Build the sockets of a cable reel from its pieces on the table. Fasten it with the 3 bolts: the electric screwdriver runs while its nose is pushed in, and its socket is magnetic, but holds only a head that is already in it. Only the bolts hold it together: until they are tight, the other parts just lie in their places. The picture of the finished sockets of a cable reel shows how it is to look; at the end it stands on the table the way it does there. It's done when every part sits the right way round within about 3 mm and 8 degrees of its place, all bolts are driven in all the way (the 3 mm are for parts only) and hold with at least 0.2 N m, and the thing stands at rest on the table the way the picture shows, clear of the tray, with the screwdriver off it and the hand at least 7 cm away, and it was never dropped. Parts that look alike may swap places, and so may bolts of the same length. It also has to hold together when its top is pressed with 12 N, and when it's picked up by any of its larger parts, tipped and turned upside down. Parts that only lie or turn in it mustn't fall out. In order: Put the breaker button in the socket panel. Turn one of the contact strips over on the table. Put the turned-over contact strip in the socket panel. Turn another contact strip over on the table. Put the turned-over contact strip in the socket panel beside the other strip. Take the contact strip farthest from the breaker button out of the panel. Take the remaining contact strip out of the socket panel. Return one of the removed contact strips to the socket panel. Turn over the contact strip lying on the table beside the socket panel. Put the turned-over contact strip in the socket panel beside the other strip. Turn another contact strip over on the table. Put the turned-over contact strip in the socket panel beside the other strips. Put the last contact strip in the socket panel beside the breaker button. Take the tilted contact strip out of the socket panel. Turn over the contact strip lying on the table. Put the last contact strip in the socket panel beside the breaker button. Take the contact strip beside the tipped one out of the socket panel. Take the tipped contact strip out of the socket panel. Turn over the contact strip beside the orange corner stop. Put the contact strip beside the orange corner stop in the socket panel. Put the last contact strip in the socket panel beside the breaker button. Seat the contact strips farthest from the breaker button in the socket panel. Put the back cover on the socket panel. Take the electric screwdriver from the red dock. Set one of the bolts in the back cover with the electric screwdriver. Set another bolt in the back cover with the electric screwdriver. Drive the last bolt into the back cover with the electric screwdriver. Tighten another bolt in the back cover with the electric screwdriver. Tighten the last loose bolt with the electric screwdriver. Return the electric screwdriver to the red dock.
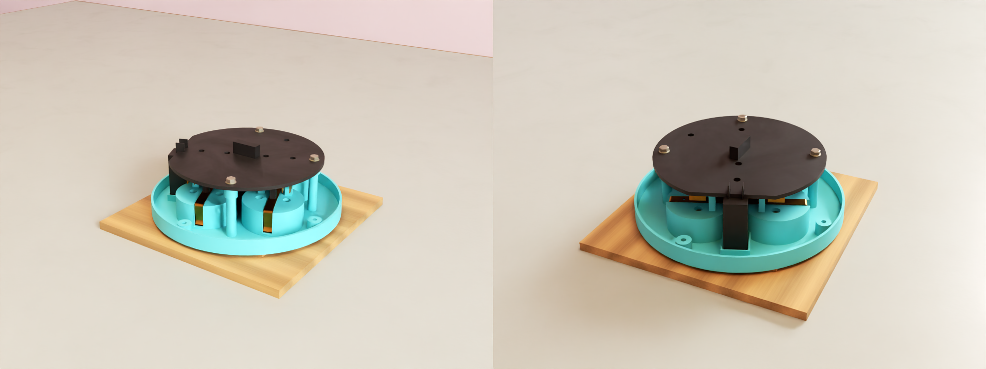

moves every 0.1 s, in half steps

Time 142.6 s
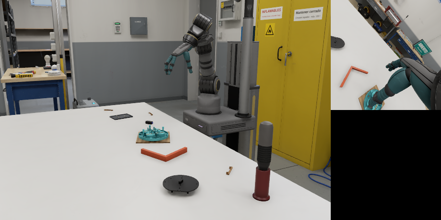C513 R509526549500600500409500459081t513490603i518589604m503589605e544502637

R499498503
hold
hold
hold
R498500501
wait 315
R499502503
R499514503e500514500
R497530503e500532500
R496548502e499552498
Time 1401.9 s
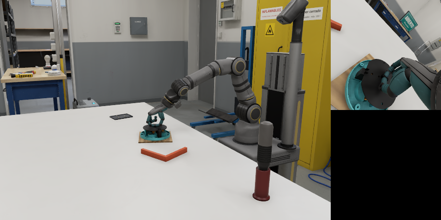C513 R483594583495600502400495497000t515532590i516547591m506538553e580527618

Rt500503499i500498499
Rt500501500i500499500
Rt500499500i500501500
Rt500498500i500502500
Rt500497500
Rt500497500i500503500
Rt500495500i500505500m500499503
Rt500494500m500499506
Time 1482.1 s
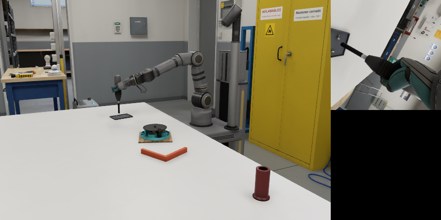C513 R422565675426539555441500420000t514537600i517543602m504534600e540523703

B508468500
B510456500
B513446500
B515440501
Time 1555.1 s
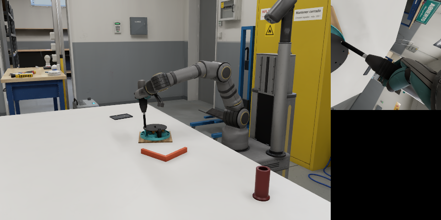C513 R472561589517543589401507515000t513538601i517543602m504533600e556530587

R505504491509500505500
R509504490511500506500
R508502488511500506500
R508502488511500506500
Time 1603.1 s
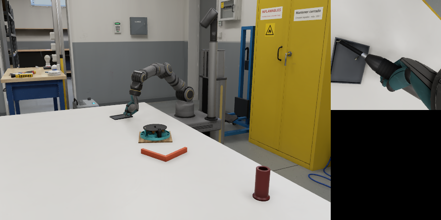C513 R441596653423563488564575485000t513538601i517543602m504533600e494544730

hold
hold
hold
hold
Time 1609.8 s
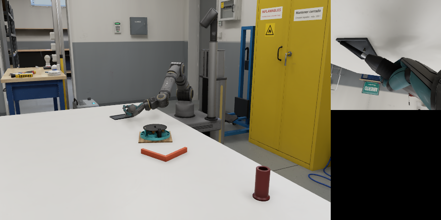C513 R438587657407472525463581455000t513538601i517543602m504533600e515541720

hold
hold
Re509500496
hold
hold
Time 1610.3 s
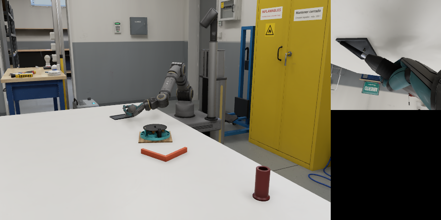C513 R439587657407472525463581455000t513538601i517543602m504533600e516541720

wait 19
Rm500498499
hold
hold
hold
hold
hold
hold
hold
hold
hold
hold
hold
hold
hold
hold
hold
hold
hold
hold
R498490501
R497480499
R499470498
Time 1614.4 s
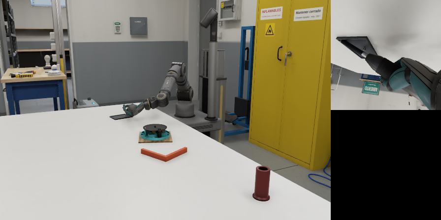C513 R438586656407472525463581455000t514538601i517543602m504533600e516541720

R499466498
R499466498
R497470499
hold
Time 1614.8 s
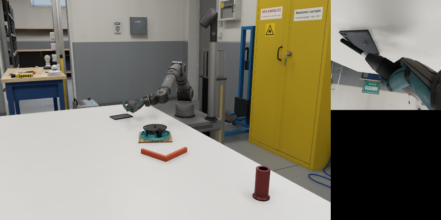C513 R438581656407472526463581455000t514538601i517543602m504533600e516540721

hold
hold
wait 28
R503498497500498500500
R508502488
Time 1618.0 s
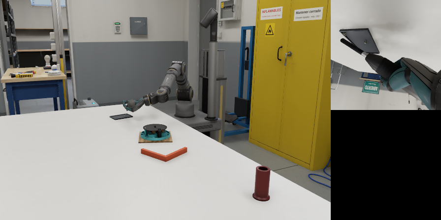C513 R439580655407472525463581454000t514538601i517543602m504533600e516539722

R512508482498498501500
R513516480
R510520483497498499500
R506520489
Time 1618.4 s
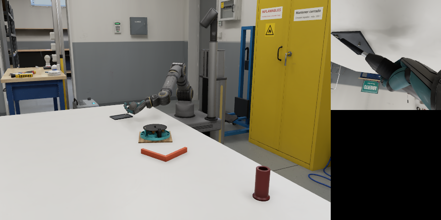C513 R441583652407472525463580453000t514538601i517543602m504533600e517542719

R503514497
R500508500
hold
hold
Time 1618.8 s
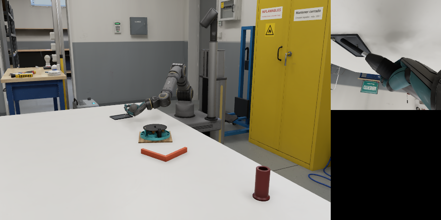C513 R441585652407472524463580453000t514538601i517543602m504533600e517543718

hold
hold
hold
hold
hold
R499496503500500500500
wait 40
Rt506528483
hold
hold
Ri499477485
hold
Rt506528482
R497502503
R495506504
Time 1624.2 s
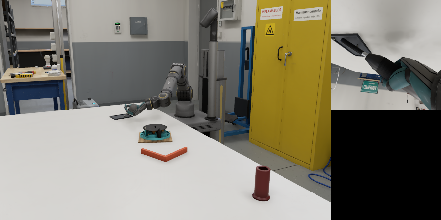C513 R441585652407471524463580453000t514538601i517543602m504533600e517543718

R494508507501500497500
R494504511
R493502516
R492498516
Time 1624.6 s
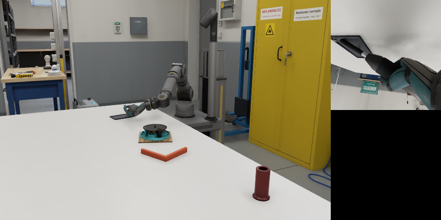C513 R440586653407472524463581454000t514538601i517543602m504533600e516542719

R492498516
R492496516
hold
hold
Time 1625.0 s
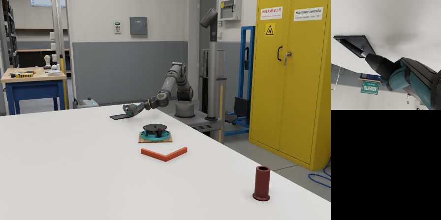C513 R439586656407472524463581454000t514538601i517543602m504533600e516541720

hold
R499498503
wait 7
R500498504
hold
R500498504499500498500
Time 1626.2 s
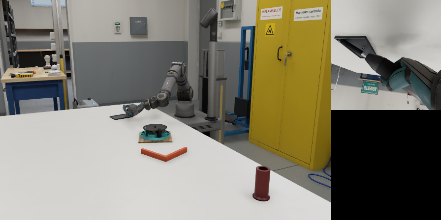C513 R439586656407472524463581454000t514538601i517543602m504533600e516541720

R498500501502496488500
R496500502503492481500
R496502502505490474500
R494502502507488474500
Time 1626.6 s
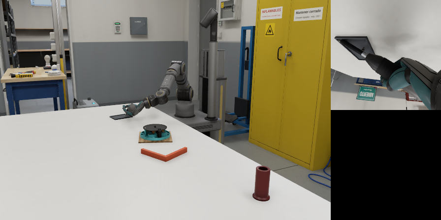C513 R438587656404480520473585454000t514538601i517543602m504533600e515539722

R496502500507488474500
R496502500507488474500
R498502501506488472500
R498504501506488472500
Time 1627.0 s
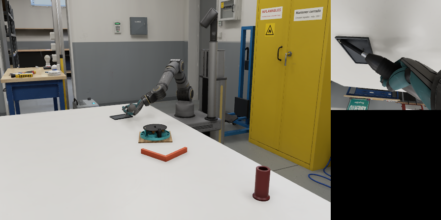C513 R438589655401494512489590457000t514538601i517543602m504533600e514537726

R498502501506488472500
R497504499506488472500
R497502499506488472500
R498502501506488472500
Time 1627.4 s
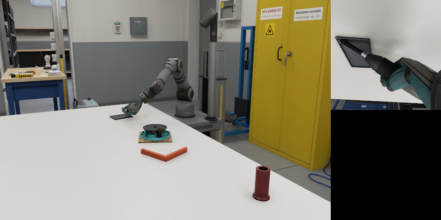C513 R438590655401509505506592461000t514538601i517543602m504533600e511536729

R498502501506488472500
R500502500506488472500
R500504500507488474500
R500504500507488474500
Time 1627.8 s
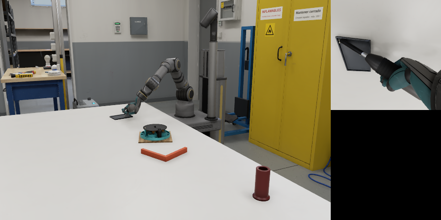C513 R438592654403524499523591466000t514538601i517543602m504533600e508535731

R501504502507488474500
R499502503506488472500
R501502502506488472500
R500504500506488472500
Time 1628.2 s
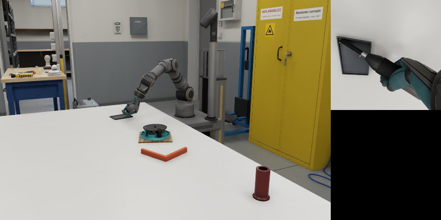C513 R438593654408538494539588472000t514538601i517543602m504533600e504537732

R502502499506488472500
R503504501506490472500
R501502502506490472500
R501502502507488474500
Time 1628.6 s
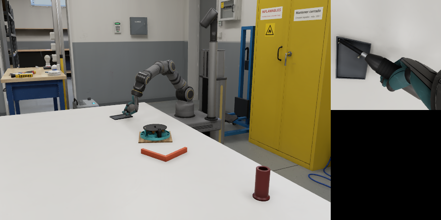C513 R439595654415552490553582478000t513538601i517543602m504533600e499539732

R503502501507488474500
R503502501505490476500
R503500501504494483500
R501498502501496491500
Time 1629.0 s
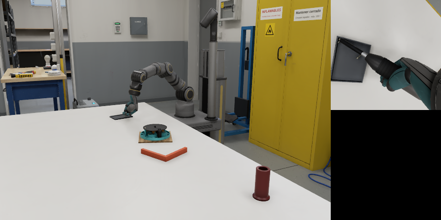C513 R440596653423562487564575484000t514538601i517543602m504533600e496543730

hold
R500498504499500498500
hold
hold
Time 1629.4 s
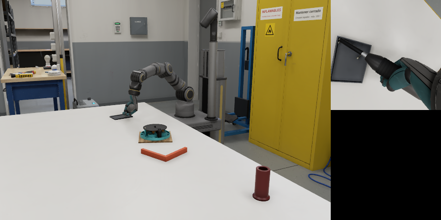C513 R440596654423563487564575484000t514538601i517543602m504533600e495543730

R501496502
hold
hold
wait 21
R501494502
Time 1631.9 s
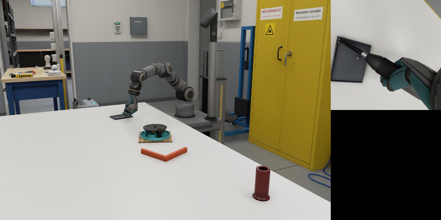C513 R440596654423563487564575484000t514538601i517543602m504533600e495543730

R500488500
R497478499
R494468496
R491464493
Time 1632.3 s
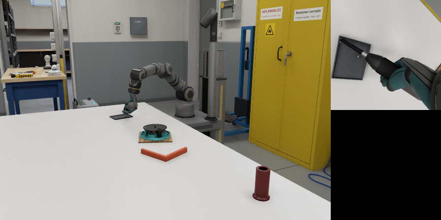C513 R439592653424563487564575484000t514538601i517543602m504533600e495544730

R490466491
R491472493
hold
R497490499
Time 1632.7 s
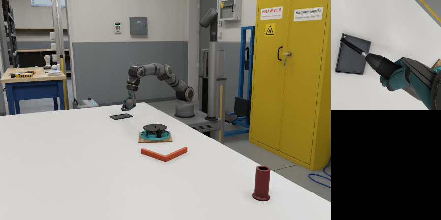C513 R438589651424563487565575484000t514538601i517543602m504533600e495547727

hold
hold
hold
Rm500499500
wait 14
Rm500498499
hold
hold
hold
hold
hold
hold
hold
hold
hold
hold
hold
hold
R506500500500500500500
R513506495499502503500
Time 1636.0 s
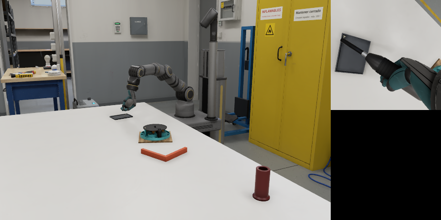C513 R438589651423563487564575484000t514538601i517543602m504532600e495547727

R521514487498504505500
R522520485499504507500
R519522488
R510522494
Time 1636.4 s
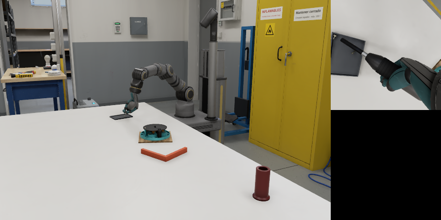C513 R441592649421560488561577482000t514538601i517543602m504532600e497545727

R504516500
hold
R501500502
hold
hold
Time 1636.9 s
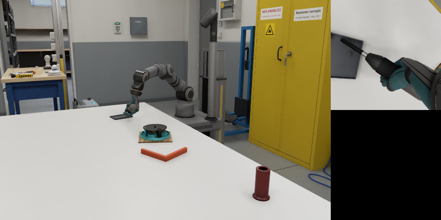C513 R441594648421560488561577482000t514538601i517543602m504532600e497545727

Ri499477486
hold
hold
Ri499476485
hold
hold
hold
hold
Rt505528482
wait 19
R500500504
R500504504
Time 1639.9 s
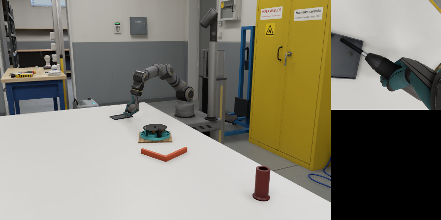C513 R441594648421560488561577482000t514538601i517543603m504532600e497545727

R499504507
R498504512497500499500
R497500514
R495498515
